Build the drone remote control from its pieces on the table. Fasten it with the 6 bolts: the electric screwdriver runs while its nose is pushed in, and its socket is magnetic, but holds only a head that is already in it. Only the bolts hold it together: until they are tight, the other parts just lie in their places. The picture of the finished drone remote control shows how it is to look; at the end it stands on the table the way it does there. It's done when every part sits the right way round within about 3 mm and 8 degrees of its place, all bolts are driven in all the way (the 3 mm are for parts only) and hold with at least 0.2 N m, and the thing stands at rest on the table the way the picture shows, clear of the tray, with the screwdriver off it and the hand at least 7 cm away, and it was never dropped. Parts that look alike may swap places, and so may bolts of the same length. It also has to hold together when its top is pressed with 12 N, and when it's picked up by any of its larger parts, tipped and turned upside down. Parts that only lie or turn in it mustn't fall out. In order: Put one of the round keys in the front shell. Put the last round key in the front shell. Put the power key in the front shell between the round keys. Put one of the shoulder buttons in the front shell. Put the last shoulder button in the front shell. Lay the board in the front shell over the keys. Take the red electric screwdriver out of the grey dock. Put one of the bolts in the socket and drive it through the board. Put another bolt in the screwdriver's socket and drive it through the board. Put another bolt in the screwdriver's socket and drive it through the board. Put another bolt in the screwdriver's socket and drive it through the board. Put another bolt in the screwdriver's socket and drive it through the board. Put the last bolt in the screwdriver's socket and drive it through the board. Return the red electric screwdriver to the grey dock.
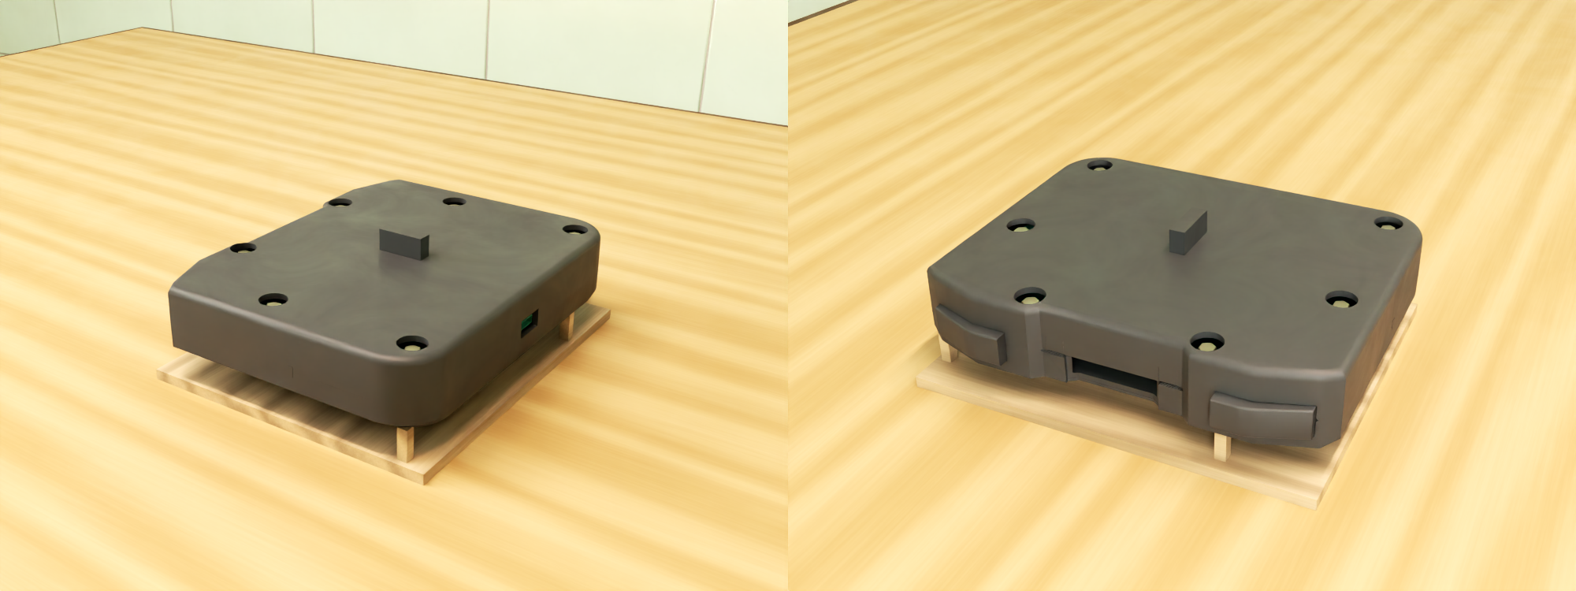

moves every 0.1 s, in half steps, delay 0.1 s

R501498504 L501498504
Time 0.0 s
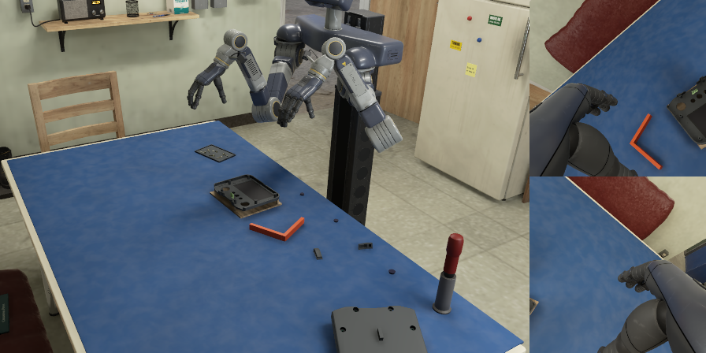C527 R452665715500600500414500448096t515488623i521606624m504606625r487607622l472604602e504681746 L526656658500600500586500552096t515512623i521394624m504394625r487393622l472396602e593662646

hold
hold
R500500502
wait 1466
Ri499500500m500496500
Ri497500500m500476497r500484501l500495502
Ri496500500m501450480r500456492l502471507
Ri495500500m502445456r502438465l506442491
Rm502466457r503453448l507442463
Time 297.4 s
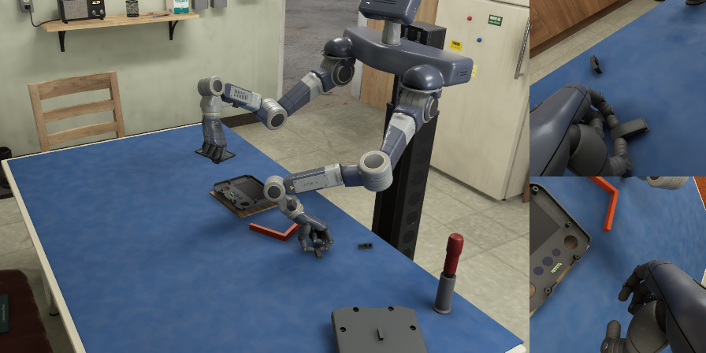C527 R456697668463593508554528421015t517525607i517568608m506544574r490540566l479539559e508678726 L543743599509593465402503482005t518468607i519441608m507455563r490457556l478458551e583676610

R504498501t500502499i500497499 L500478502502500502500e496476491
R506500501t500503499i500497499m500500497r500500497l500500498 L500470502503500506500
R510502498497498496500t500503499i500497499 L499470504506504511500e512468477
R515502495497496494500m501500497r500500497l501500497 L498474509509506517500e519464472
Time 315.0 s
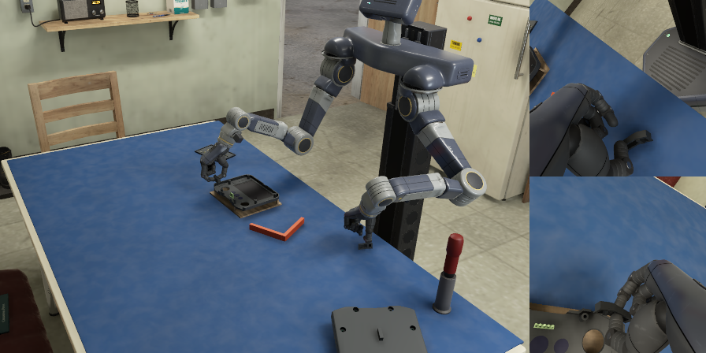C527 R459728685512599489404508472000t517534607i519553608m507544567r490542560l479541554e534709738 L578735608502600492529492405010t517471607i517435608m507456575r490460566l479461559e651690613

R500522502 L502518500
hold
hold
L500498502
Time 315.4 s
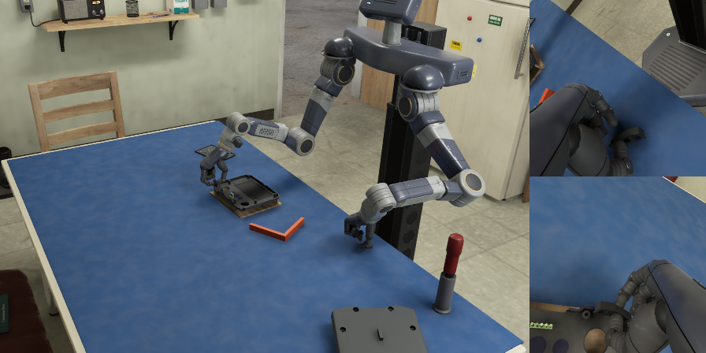C527 R458732685512599488404508473000t517534607i519553608m507544567r490542560l479541554e536710739 L579739607502600492529492405010t517471607i517435608m507456575r490460566l479461559e651691614

hold
hold
hold
hold
Ri500498499
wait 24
R500502502498502502500
R500506500495508505500
R500508500495508505500
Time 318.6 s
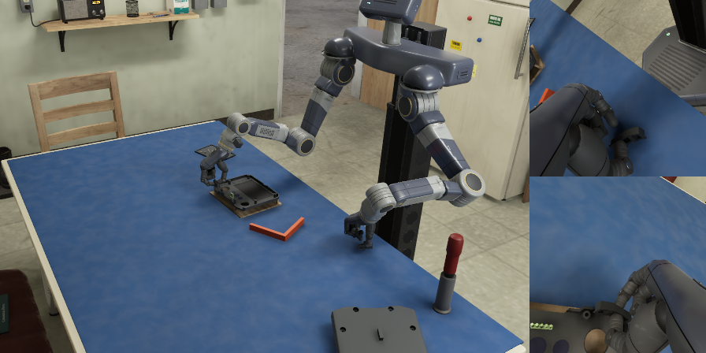C527 R458732685511599487404507474000t517534607i519553608m507544567r490542560l479541554e537710740 L579739607502600492529492405010t517471607i517435608m507456575r490460566l479461559e651691614

R500506502497504505500
R501506504
R501504504
R499504504505500503500
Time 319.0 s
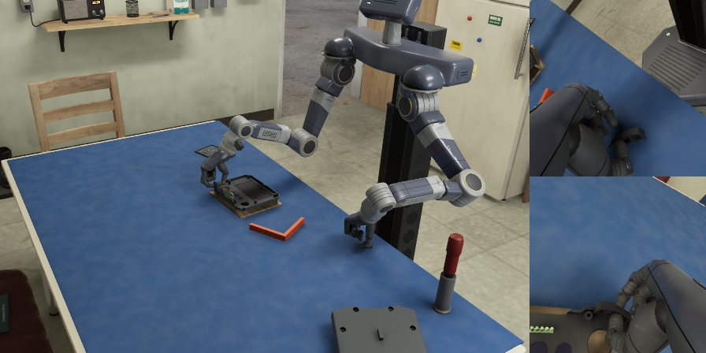C527 R458734685508599485403504477000t517534607i519553608m507544567r490542560l479541554e539712740 L579739607502600492529492405010t517471607i517435608m507456575r490460566l479461559e651691614

R500504502509500506500
R500504500512500508500t500503498
R500502500512500508500
R500502500507500507500
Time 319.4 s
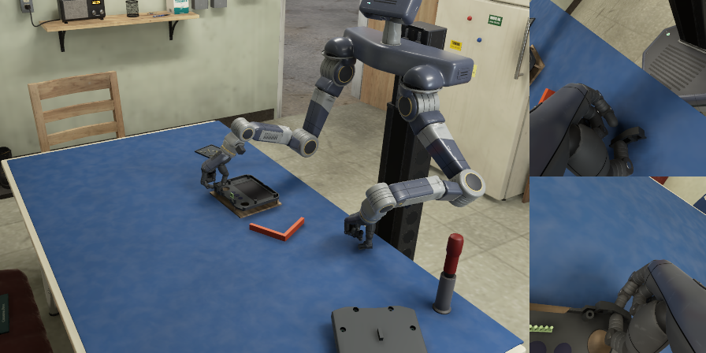C527 R458735685503600492403501477000t517534606i519553608m507544567r490542560l479541554e539712740 L579739607502600492529492405010t517471607i517435608m507456575r490460566l479461559e651691614

R498504500
R498506502
R498502502500500500500
hold
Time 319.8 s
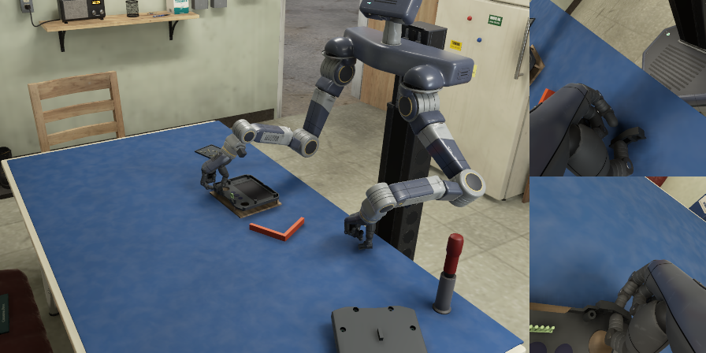C527 R458736685501600494403500477000t518534606i519554608m507544567r490542560l479541554e540712740 L579739608502600492529492405010t517471607i517435608m507456575r490460566l479461559e651691614

hold
hold
hold
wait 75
L500504502
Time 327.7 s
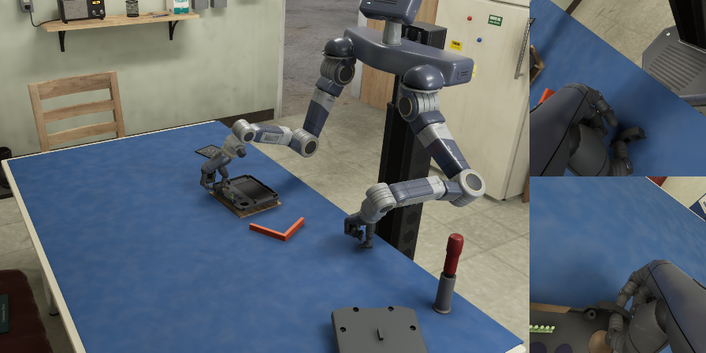C527 R457736685501600495403500477000t518534606i519554608m507544567r490542560l479541554e540712740 L579739607502600492529492405010t517471607i517435608m507456575r490460566l479461559e651691614

L500510500
L502512500
L502512502
L503510504
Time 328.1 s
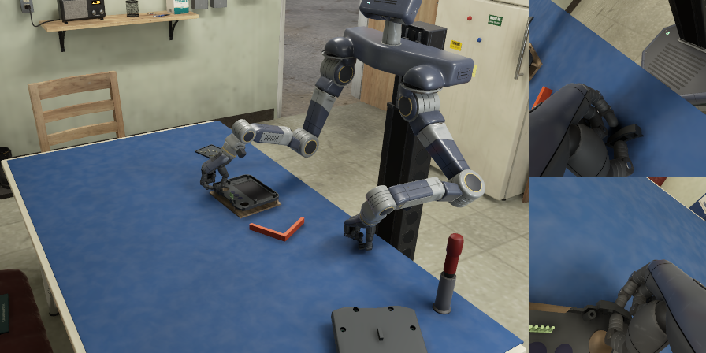C527 R457736685501600495403500477000t518534606i519554608m507544567r490542560l479541554e540712740 L579741607502600492529492405010t517471607i517435608m507456575r490460566l479461559e651692614

L503506504
hold
L500500502
Lt500497500i500503500
Lt500495500i501505500
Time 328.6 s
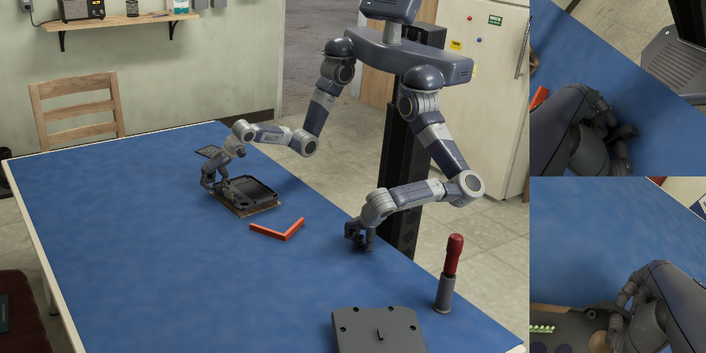C527 R457736685501600495403500477000t518534606i519554608m507544567r490542560l479541554e540712740 L579742607502600492529492405010t517471607i517435608m507456575r490460566l479461559e651692615

Li501505500
Li501505500
Li500505500
Lt500499500i500505500
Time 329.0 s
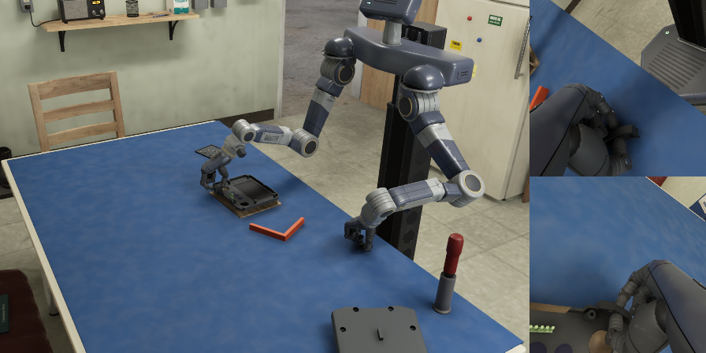C527 R457736685501600495403500477000t518534606i519554608m507544567r490542560l479541554e540712740 L579742607502600492529492405003t517466607i518441608m507456575r490460566l479461559e651692615

Lt500498500i500505500
Lt500497500i501505500
Lt500500499i500501499m500500499
Lt501498497i501502497m500500497r500500498l500500498
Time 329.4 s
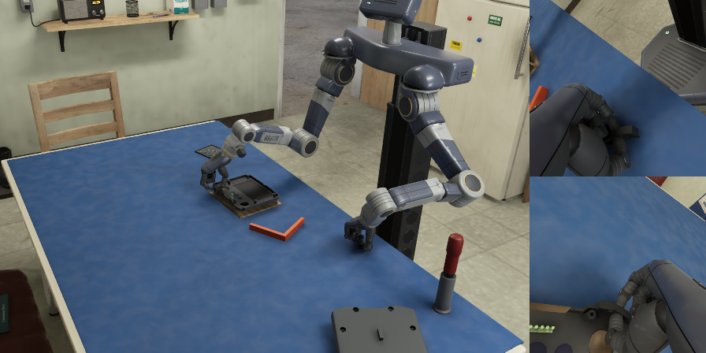C527 R457736685501600495403500477000t518534606i519554608m507544567r490542560l479541554e540712740 L579742607502600492529492405000t517465607i519446609m507456575r490460566l479461559e651692615

Lr500500497
Lt501496498i501503499m500500497l500500497
Lm500500497r500500497
Lm500500497r500500497l500500498
